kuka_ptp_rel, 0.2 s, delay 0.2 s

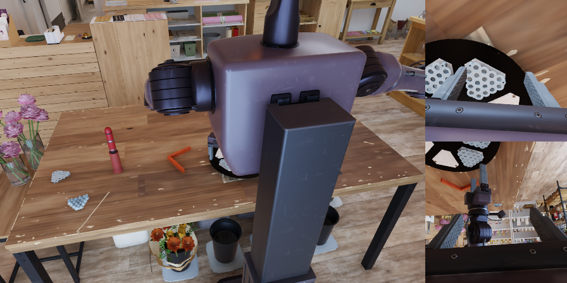R joints 29 74 -45 111 -56 25 31, 398 -180 1044, 0 77 -64, -100 0 0, 100. L joints 63 9 -99 65 -66 -18 111, 464 17 839, 0 -1 -100, 54 84 -1, 87. Torso joints 871. Base. Camera -517 260 1644, 80 -17 -58, -21 -98 -1

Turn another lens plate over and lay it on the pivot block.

R: PTP_REL {A1 0.02, A2 0.03, A3 0.02, A4 -0.04, A5 -0.03, A6 0.09, A7 -0.02}
L: PTP_REL {A1 0.26, A2 7.87, A3 -1.83, A4 8.74, A5 1.78, A6 -1.51, A7 -5.49}
L: GRIP(103.9)
